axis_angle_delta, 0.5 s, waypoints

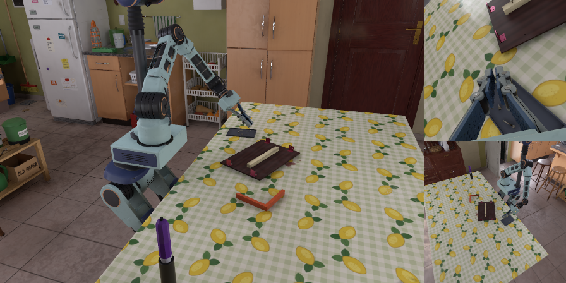R 321 444 77, 74 -17 -65, -44 -86 -27, 5. Base. Camera 677 -1083 726, -31 85 -43, 94 33 -3

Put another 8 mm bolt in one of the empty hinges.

position: 6.8 -5.0 1.4; rotation: 0.74 0.34 -0.58 33.6; gripper: 0.0
base: 0.0 0.0 0.0
